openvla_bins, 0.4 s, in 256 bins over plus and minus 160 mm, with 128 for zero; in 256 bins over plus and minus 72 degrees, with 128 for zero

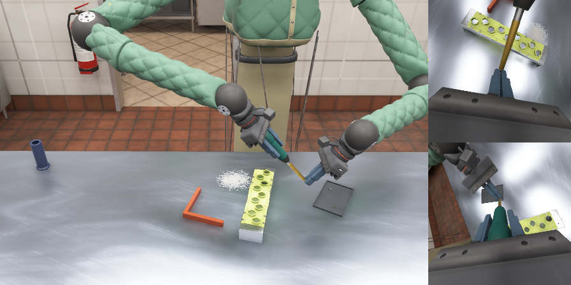R 181 17 1117, 65 64 41, -34 73 -59, 34. L 291 115 1182, -60 66 45, 1 -56 83, 2. Base. Camera 877, 0 -83 -56

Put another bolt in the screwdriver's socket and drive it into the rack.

126 126 128 100 101 110 0 128 128 128 128 128 128 1 128 128 128
